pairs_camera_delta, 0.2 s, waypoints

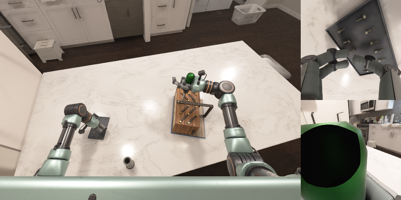R 115 -103 651, -94 -26 22, 34 -77 54, 0, tips 0 5 137, 12 -31 60, -12 -32 62. L -295 172 806, 23 52 83, -77 -43 48, 6, tips 0 12 129, 12 -11 131, -12 -11 130. Base. Head 0 56. Camera 786, 0 -56 -83

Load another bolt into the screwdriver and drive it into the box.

R: position x=+1 y=+3 z=+4 rotation rx=+0.0 ry=-0.5 rz=+0.3 thumb thumb_x=+0 thumb_y=+13 thumb_z=-7 index index_x=-1 index_y=+42 index_z=-39 middle middle_x=+1 middle_y=+42 middle_z=-42 | L: position x=+0 y=+0 z=+0 rotation rx=+0.0 ry=+0.0 rz=+0.0 grip=+1 thumb thumb_x=+0 thumb_y=+0 thumb_z=+0 index index_x=+0 index_y=+0 index_z=+0 middle middle_x=+0 middle_y=+0 middle_z=+0 | base forward=+0 left=+0 turn_left=+0.0 | head pan=+0.0 tilt=+0.1
